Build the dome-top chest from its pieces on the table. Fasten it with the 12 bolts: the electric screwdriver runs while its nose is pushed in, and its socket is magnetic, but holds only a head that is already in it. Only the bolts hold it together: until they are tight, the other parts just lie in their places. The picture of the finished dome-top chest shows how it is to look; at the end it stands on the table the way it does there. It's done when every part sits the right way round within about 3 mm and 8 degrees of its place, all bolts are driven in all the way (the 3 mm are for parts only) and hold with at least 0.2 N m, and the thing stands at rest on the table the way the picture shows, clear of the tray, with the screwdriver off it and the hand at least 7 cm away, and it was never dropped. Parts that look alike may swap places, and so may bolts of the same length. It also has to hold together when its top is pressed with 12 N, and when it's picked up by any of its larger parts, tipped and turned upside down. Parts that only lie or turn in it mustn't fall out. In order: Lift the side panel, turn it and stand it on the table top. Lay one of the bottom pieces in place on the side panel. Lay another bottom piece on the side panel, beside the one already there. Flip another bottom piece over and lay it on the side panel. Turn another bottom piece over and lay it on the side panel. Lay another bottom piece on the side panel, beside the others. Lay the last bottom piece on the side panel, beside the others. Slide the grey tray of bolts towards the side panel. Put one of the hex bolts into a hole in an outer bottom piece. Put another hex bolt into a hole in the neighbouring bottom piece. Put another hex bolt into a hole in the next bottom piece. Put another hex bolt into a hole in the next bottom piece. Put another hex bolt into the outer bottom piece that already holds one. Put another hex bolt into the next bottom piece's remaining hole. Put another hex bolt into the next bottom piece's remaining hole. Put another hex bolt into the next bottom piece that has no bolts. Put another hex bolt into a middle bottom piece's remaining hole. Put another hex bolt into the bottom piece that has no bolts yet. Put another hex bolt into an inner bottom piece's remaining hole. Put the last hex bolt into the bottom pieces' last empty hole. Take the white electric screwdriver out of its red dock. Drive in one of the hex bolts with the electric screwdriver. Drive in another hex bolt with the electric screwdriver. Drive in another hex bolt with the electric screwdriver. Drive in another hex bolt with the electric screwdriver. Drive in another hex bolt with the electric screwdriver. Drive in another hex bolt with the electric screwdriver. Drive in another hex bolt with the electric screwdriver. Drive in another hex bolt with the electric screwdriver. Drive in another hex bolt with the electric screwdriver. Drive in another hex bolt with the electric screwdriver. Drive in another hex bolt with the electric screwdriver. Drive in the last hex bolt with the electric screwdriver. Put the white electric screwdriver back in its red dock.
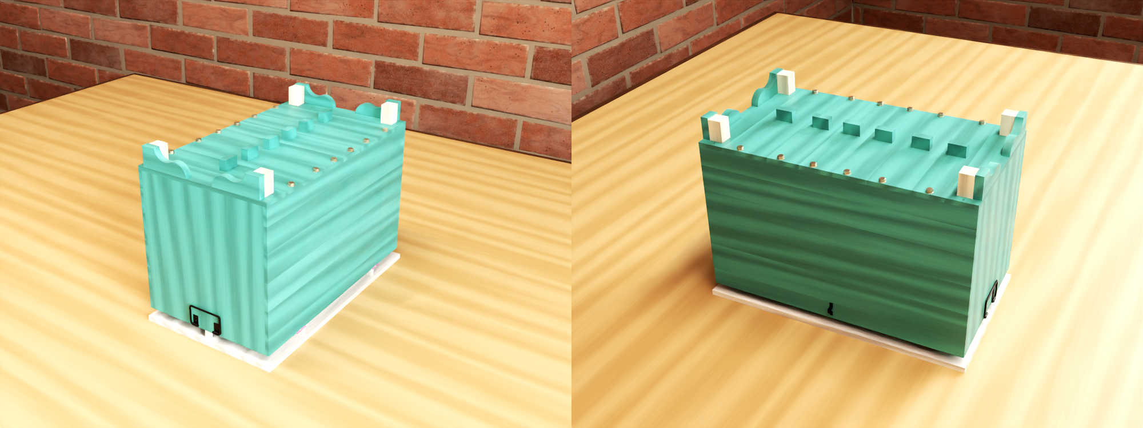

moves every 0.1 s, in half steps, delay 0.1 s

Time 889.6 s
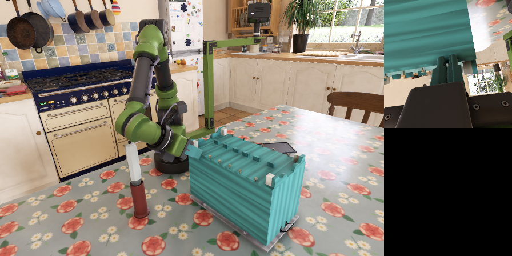C523 R499579395559562552434501575006e472498428

hold
hold
hold
hold
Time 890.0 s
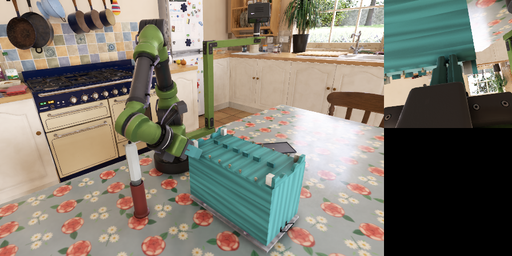C523 R499579395559562552434501575006e472498428

hold
hold
hold
hold
